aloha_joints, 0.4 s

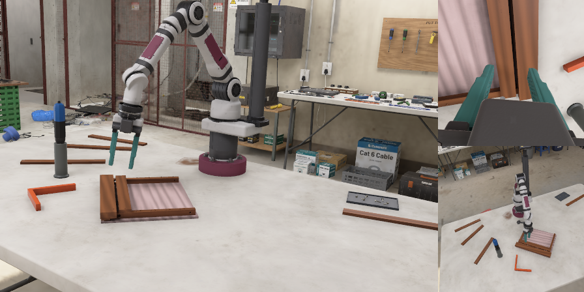R joints 8 32 107 -19 39 -48, 414 -81 95, 11 -11 -99, 60 -78 16, 46. Camera 1323 850 468, -81 -53 -24, -56 83 5
[0.143, 0.564, 1.867, -0.339, 0.687, -0.843, 0.57]

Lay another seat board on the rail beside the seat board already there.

[0.386, 0.482, 1.965, -0.306, 0.696, -0.819, 0.57]
